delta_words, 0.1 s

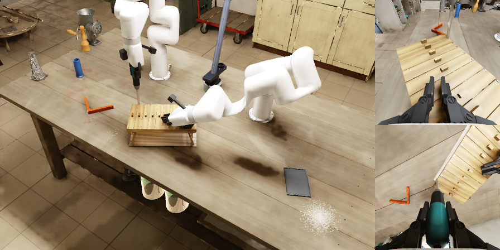R -229 828 1319, 0 100 -1, 52 -1 -85, 31. L -85 986 1188, -75 49 45, 51 0 86, 12. Camera 1126, 0 65 76, 100 0 0

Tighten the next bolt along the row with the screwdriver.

R right 2 down 3 tipaway 0 close 31 L right 1 down 5 tipright 1 open 1
